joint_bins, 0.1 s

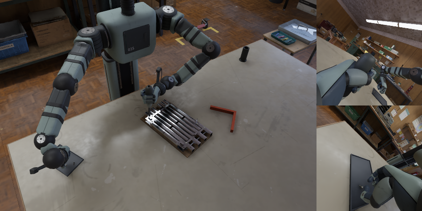R joints 92 40 -8 28 -43 -101 -159, 422 -527 29, 0 0 -100, -94 33 0, 4, tips 14 27 90, 15 52 92, 5 36 62, -8 34 55. L joints 78 21 49 115 -55 14 -32, 373 -139 172, -26 -96 10, -96 25 -9, 0, tips 31 -55 85, 16 -28 62, 4 -27 61, -7 -24 56. Torso joints 655. Base. Camera 1101 -506 939, -59 38 -71, 54 84 1

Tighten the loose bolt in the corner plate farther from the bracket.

129 128 128 128 128 128 128 14 128 128 128 128 128 128 128 128 128 128 128 128 133 125 122 128 122 131 131 0 128 128 128 128 128 128 128 128 128 128 128 128 127 128 128 128
